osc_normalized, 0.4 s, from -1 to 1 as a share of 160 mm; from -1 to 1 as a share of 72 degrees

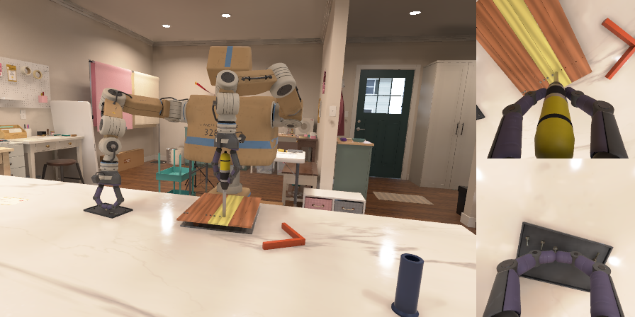R 459 -333 10, 10 0 -99, 4 -100 0, 0, tips 0 -8 129, 0 6 129. L 458 108 170, -3 -1 -100, 42 91 -2, 25, tips 0 21 145, 0 -20 146. Base. Camera 1320 360 378, -96 -24 -16, -24 97 4

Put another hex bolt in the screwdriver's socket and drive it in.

[0.000, 0.000, 0.000, 0.000, 0.000, 0.000, 1.00, 0.000, 0.000, 0.000, 0.000, 0.000, 0.000, 0.000, 0.002, -0.003, 0.000, 0.000, 0.000, 0.85, 0.000, 0.000, 0.000, 0.000, 0.000, 0.000, 0.000, 0.000, 0.000]
